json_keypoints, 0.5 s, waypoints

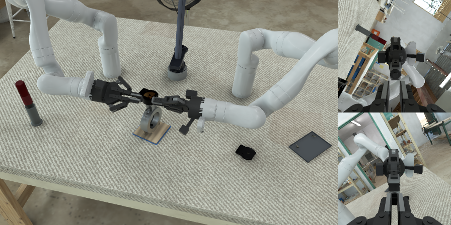R 511 -44 281, 1 100 -1, 86 -2 -50, 7. L 510 46 279, 0 -100 0, 50 0 86, 14. Camera 1250 253 989, -69 -16 -70, -23 97 0
{"right": {"points": [509.6, -163.6, 282.3, 499.4, -43.4, 287.6, 522.9, -43.9, 274.0]}, "left": {"points": [509.9, 166.0, 279.0, 518.8, 46.0, 293.6, 501.7, 46.0, 264.0]}}

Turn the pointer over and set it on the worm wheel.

{"right": {"points": [509.4, -163.6, 282.5, 502.5, -43.4, 285.9, 519.8, -43.8, 275.8]}, "left": {"points": [510.5, 129.9, 279.0, 519.0, 10.0, 294.6, 502.0, 9.8, 265.0]}}
